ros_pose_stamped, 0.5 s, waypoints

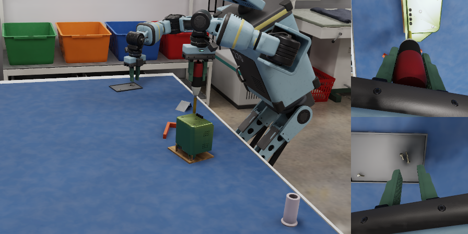R 548 -338 46, 0 -1 -100, -89 -46 1, 26. L 514 415 283, 1 1 -100, 100 -2 1, 37. Base. Camera 1170 1995 807, -32 -87 -37, -94 33 5
right_pose: {position: {x: 0.5481, y: -0.3378, z: 0.0458}, orientation: {x: 0.854, y: -0.520, z: 0.001, w: 0.004}}
right_gripper: {position: 0.0259}
left_pose: {position: {x: 0.5142, y: 0.4152, z: 0.2826}, orientation: {x: -0.715, y: -0.699, z: -0.010, w: 0.000}}
left_gripper: {position: 0.0368}
base: {forward: 0.0000, left: 0.0000, turn_left: 0.000}

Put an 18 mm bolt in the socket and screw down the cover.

right_pose: {position: {x: 0.5480, y: -0.3379, z: 0.0459}, orientation: {x: 0.854, y: -0.520, z: 0.002, w: 0.004}}
left_pose: {position: {x: 0.5127, y: 0.4142, z: 0.2770}, orientation: {x: -0.716, y: -0.698, z: 0.000, w: -0.003}}
left_gripper: {position: 0.0000}
base: {forward: -0.0001, left: -0.0004, turn_left: 0.000}
